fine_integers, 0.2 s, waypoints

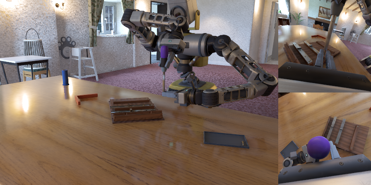R 401 81 996, 51 -10 -85, -19 -98 0, 29. L 401 94 863, 0 -100 -8, -100 0 -1, 10. Base. Camera 1312 636 1151, -77 -59 -26, -61 79 0
40100,8137,99567,29599,-2896,8387,2899,40079,9439,86252,12696,-12719,11766,957,0,0,0

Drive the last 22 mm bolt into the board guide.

40098,8136,99966,29595,-2892,8417,0,40265,10838,86179,12793,-13000,11770,978,0,0,0
